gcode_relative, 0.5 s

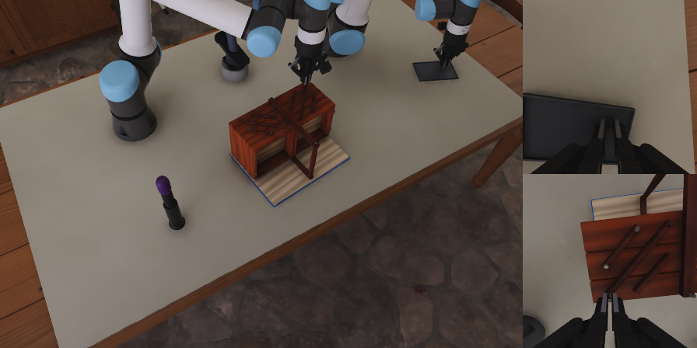R 329 83 211, 0 0 -100, 0 -100 0, 5. L 367 703 33, 2 10 -99, 24 97 10, 10. Camera 1093 -509 1119, -48 27 -83, 49 87 0

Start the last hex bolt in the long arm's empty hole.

T1 G91 G1 X0.0 Y0.0 Z0.0 A0.0 B0.0 C0.0 S0.0
T2 G91 G1 X9.5 Y0.1 Z29.8 A-5.0 B1.2 C-0.1 S9.9
